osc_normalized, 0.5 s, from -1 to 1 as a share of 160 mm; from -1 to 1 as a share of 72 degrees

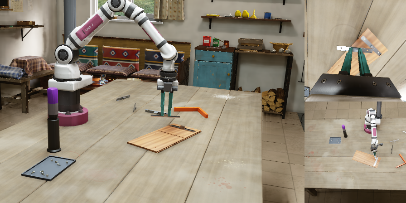R 421 48 833, -1 1 -100, 96 28 0, 17. Camera 752 -1339 1242, -26 93 -25, 96 28 4

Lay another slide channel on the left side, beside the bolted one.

[0.242, -0.269, -0.167, 0.001, 0.000, -0.449, 1.00]
